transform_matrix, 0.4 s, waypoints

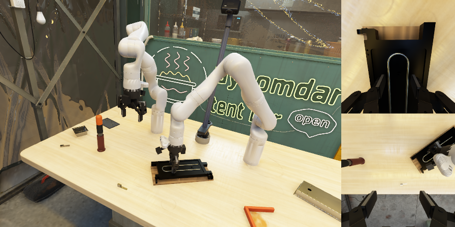R 485 -245 1070, 0 0 -100, 0 100 0, 85. L 407 -42 813, 0 0 -100, -80 -59 0, 54. Camera 1173 251 1484, -83 -36 -42, -43 90 8
right matrix: -1.000 0.000 -0.001 0.485 0.000 1.000 0.000 -0.245 0.001 0.000 -1.000 1.070; gripper: 0.085
left matrix: 0.593 -0.805 0.003 0.407 -0.805 -0.593 -0.004 -0.042 0.005 0.000 -1.000 0.813; gripper: 0.054

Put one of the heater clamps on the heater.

right matrix: -0.963 0.269 0.001 0.509 0.269 0.963 -0.001 -0.241 -0.001 0.000 -1.000 1.028; gripper: 0.066
left matrix: 0.594 -0.805 0.002 0.406 -0.805 -0.594 -0.003 -0.040 0.004 0.000 -1.000 0.834
